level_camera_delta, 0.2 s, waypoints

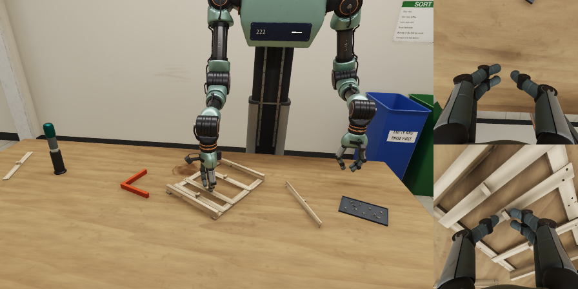R -22 568 853, 2 100 3, -31 -2 95, 19, tips 0 -20 146, 12 15 147, -12 15 147. L 520 536 940, 1 100 1, -99 1 13, 16, tips 0 17 146, 12 -16 146, -12 -16 146. Base. Camera 605, 0 43 90, 100 -1 0

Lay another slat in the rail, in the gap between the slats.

R500470500500500500498t500502499i500500500m500501500 L500500500500500500501t500501500i500500500m500500500 B500500500
